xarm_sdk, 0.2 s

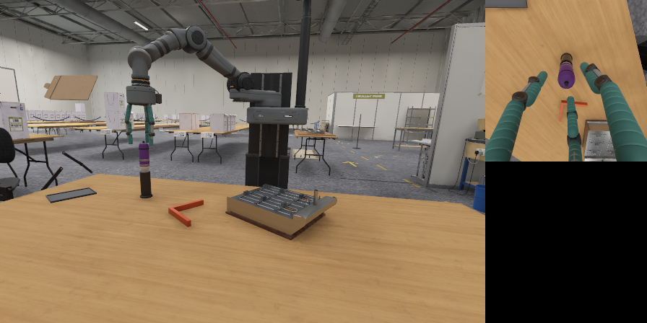R 491 -440 986, 1 -2 -100, -98 -21 0, 72. Base. Camera 1295 104 1086, -97 -18 -19, -19 98 2
arm.set_servo_cartesian([491.1, -440.3, 986.0, -179.9, -1.0, -78.1])
arm.set_gripper_position(479)
base.move(0.0, 0.0, 0.0)

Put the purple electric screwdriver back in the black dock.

arm.set_servo_cartesian([490.8, -439.9, 1006.3, -180.1, -0.8, -78.1])
base.move(0.0, -0.1, 0.0)
